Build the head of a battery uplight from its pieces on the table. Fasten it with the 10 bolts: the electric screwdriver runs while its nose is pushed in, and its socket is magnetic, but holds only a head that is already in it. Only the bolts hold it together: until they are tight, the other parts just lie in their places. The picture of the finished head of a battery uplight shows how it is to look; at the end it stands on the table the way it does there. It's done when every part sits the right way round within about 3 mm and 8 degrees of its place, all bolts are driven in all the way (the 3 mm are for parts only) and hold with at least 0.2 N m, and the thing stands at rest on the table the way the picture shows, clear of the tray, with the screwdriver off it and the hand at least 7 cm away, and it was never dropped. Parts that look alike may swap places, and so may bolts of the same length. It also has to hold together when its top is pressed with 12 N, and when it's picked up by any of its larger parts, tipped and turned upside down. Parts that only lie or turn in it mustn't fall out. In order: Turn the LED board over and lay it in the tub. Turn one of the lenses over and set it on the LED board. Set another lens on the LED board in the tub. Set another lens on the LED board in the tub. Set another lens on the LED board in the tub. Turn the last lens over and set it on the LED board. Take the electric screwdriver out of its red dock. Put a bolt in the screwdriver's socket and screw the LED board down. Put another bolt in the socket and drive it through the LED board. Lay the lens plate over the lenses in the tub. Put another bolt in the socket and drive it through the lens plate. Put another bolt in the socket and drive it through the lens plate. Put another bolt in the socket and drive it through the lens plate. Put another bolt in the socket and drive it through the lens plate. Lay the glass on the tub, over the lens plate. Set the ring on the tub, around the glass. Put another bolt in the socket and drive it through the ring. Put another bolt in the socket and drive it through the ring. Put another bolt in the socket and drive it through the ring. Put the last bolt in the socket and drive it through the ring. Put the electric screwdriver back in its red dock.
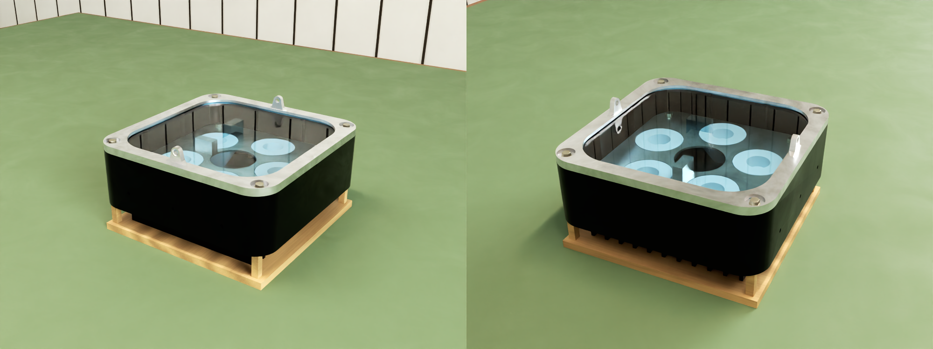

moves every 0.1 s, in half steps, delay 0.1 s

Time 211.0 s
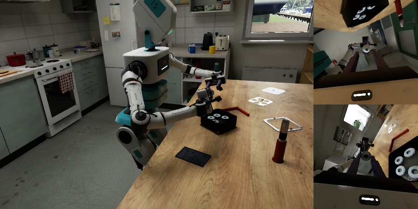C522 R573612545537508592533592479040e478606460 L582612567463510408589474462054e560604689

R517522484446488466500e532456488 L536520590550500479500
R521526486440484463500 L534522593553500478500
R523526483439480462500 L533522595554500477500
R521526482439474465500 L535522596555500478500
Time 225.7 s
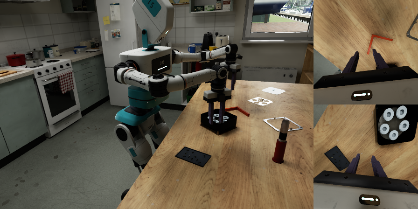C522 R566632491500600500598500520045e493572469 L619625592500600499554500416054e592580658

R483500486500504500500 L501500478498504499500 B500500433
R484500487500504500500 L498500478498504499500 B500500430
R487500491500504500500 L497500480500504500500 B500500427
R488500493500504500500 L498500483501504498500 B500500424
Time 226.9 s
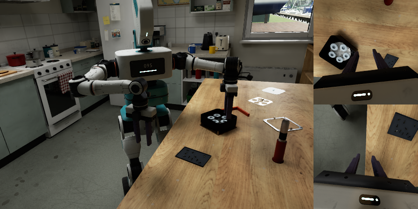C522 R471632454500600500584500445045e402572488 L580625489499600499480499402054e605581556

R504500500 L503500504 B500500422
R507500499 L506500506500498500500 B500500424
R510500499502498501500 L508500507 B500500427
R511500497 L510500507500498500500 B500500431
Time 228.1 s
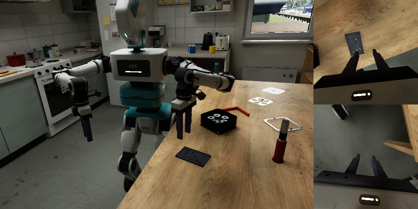C522 R410632471500600500550500413045e367572534 L522625452499600500437499422054e577580498

R523500487500494500500 L527500508500494500500 B500500481
R525500486500494500500 L528500511500494500500 B500500487
R525500486500494500500 L528500511500494500500 B500500494
R523500487500494500500 L527500510500494500500
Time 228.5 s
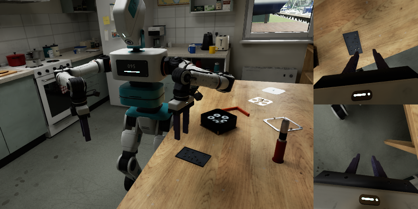C522 R410632471500600500550500413045e370572535 L523625452499600500438499422054e578579498

R519500490500496500500 L523500508500496500500
R513500493 L516500504500498500500
R505500496500498500500
L502500501
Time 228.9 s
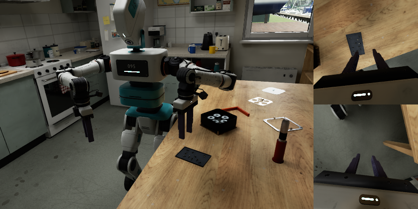C522 R413632469500600501552501414045e373572533 L526625453499600499439499421054e581579501

hold
hold
R500500500 L502500501
L502500501500498500500
L500500500500500500500
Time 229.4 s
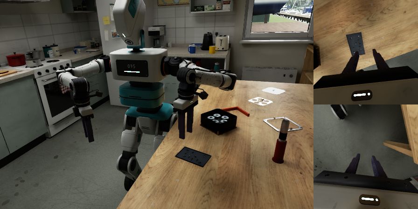C522 R414632469500600501552501415045e373572533 L527625454499600499440499420054e581579501

hold
B504500500
B515500499
R498502499 B528500498
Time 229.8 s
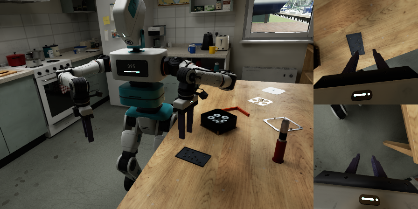C522 R413631467500600500552500415045e372572531 L526624452499600499439499421054e580579498

R495504497 L496502495 B541500498
L496502495 B550500498
B557500497
R497500501 L498502499 B561500496
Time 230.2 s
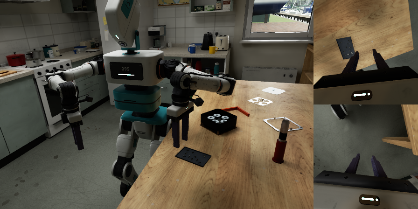C522 R403632448500600500551500414045e363572513 L516625431499600499439499421054e571579478

L498500499500502500500 B561500497
L498500499 B559500497
L499500502500500500500 B553499497
B545499497
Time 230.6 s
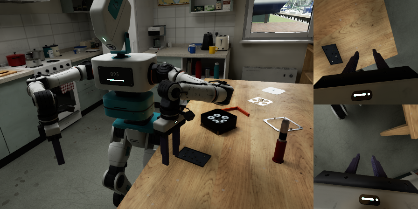C522 R392632424500600501550501414045e352572490 L504625406499600500437499422054e560579452

R502500501 L501498503 B534500498
R504498500 L505498503 B522500499
R506498501 L508498502 B510500500
R507498499 L509498505500498500500 B501500507
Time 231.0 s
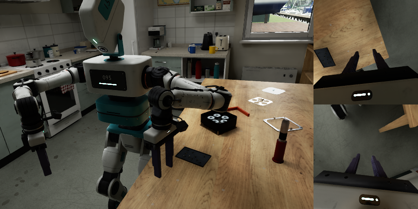C522 R387632414500600501550501413045e348572480 L500625396499600500437499422054e556579442

R517498493500496500500 L518498509500494500500 B499500519
R534498484500492500500 L537500515499492502500 B499500533
R544500478499490502500 L550502518499490502500 B500500546
R547500480499490502500 L551500523500490500500 B501500557
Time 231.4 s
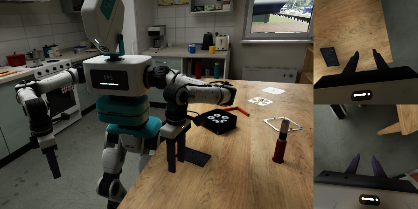C522 R406632407500600501562501421045e360571468 L520625405499600499449499414054e569577459

R545500483500490500500 L545500526500490500500 B501500565
R538500489500492500500 L535500523500492500500 B501500570
R530500496498494499500 L525500520500494500500 B500500572
R517498498498496499500 L514500512500496500500 B500500570
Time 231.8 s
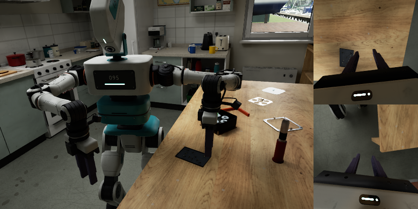C522 R442632399500600501581501441045e384571449 L552625429499600499475499403054e585573495

R503500499 L503500504 B500500566
R489500499498502499500 L493500492502502501500 B500500558
R476502498498504499500 L483500482502504501500 B500500548
R465500497500506500500 L477498472501508498500 B500500536
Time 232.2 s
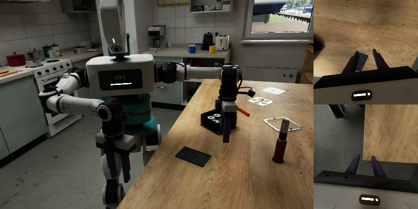C522 R464632399500600500590500456045e398571438 L568625447499600499492499400054e590574517

R456500497500510500500 L471498462501510498500 B500500522
R448500495500512500500 L466500454500510500500 B500500509
R447500497500512500500 L465500456500510500500
R458500498500508500500 L472500467501510498500
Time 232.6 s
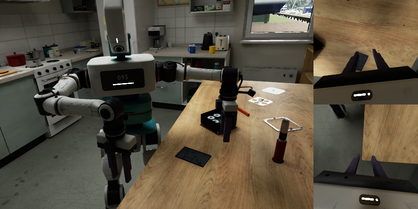C522 R459632399499600500588500452045e392571435 L565625443499600499488499401054e588578511

R475500500500504500500 L484500480
R488500501502502501500 L492500489498502499500
hold
L500500500
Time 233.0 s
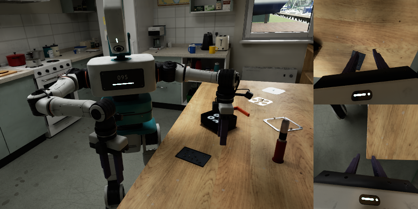C522 R456632399499600500587501450045e389571435 L562625440500600499485499401054e587579507

hold
hold
hold
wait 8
L509494500
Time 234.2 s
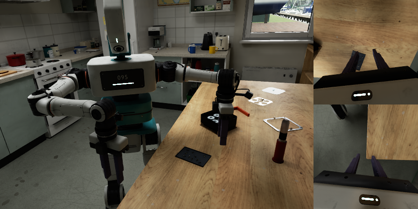C522 R456632399499600501587501451045e389571435 L562625440500600499485499401054e587579507

L521488502500502500500
L539478507500504500500
L556466510500506500500
L573458512500508500500
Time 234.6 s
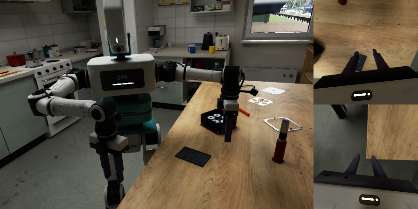C522 R456632399499600501587501451045e389571435 L571620441500600499482499402054e588577510

L585452512500510500500
L588452513501510498500
L589452516501510498503e502474508
L592458515501510498500e502464508
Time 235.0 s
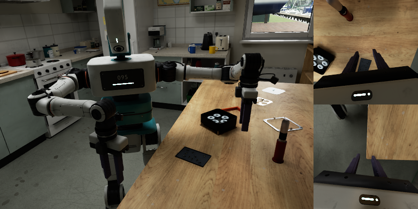C522 R456632399499600501587501451045e389571435 L590609444499600499475499403054e589573513

Re500504500 L595466513500508500500e502462505
L600478513501508498500
L603486515499510497495
L600496517499510497500e496486486
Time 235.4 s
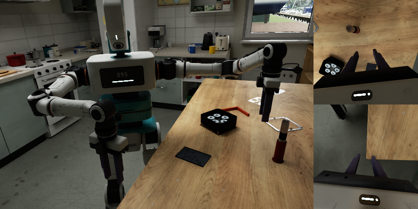C522 R456632399499600501587501451045e389571435 L611604447498600499468499405057e589568512

L599502519501508498500
L585508516501508498500
L567510511500506496500
L546508504500504496500
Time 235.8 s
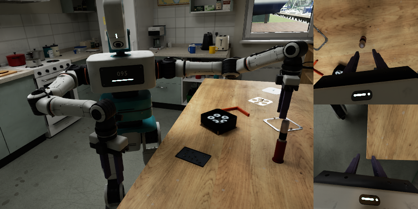C522 R456632399499600501587501451045e389571435 L629605451498600499462499407052e588565507

L524508502
L512506499
hold
hold
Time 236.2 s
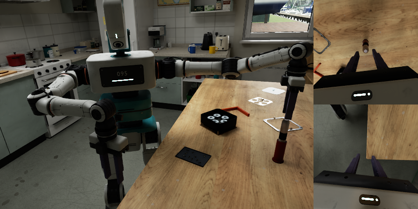C522 R456632399499600501587501451045e389571435 L633606452499600500462499408052e587564506

hold
hold
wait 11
L501504498
L501510498
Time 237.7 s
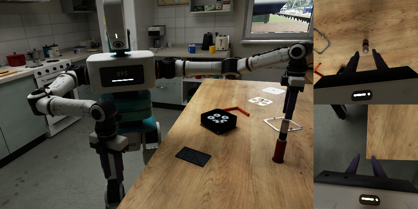C522 R456632399499600501587501451045e389571435 L633606451499600500462499408052e587565506

L500518500
L500528500
L502540501
L501550498
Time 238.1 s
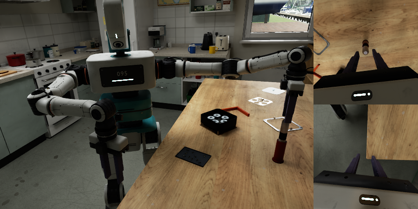C522 R456632399499600501587501451045e389571435 L633612451499600500462500408052e588567508

L501556498
L500556500
L501554503
L502546501
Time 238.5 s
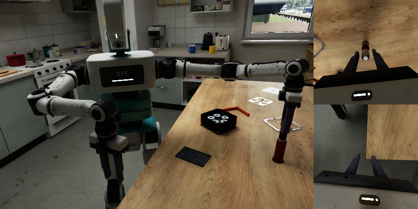C522 R456632399499600501587501451045e389571435 L633625451499600500462500408052e588571511

L502536501
L500526500
L500516500
L500506500
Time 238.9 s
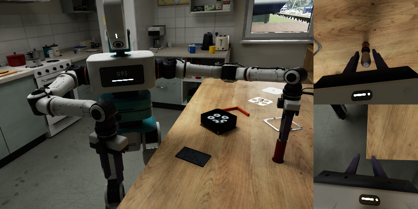C522 R456632399499600501587501451045e389571435 L633631451499600500462499408052e589573512

L500502500
hold
L500500500500500500460
L500500500500500500460
L500500500500500500460
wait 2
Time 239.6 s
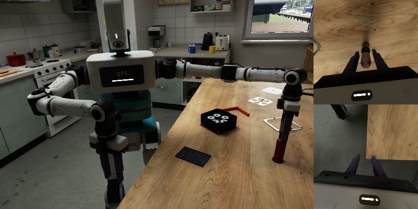C522 R456632399499600501587501451045e389571435 L633631451499600500462499408031e589573512

L500500500500500500469
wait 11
L500500500500500500515
L500500500500500500506
hold
hold
hold
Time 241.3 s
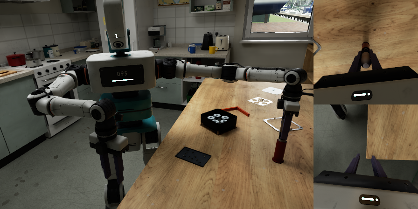C522 R456632399499600501587501451045e389571435 L633631451499600500462499408035e589573512

hold
hold
L500500500500494500500
L500500500500488500500
L500500500500484500500
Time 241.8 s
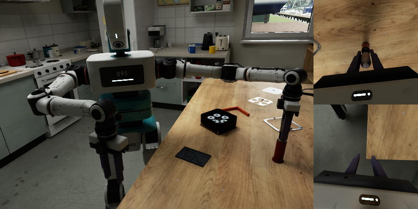C522 R456632399499600501587501451045e389571435 L633631451499600500465499406035e589573512

L500500500500484500500
L500500500500488500500
hold
hold
